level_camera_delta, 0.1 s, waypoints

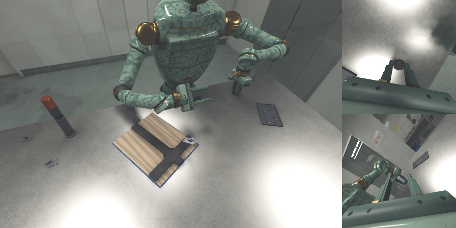R 154 490 573, 95 2 31, 22 64 -73, 42. L 366 629 754, 0 100 0, -33 0 94, 29. Base. Camera 643, 0 73 68, 100 0 0

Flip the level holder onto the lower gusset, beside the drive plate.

R500500500501500499500 L500474498501500500471
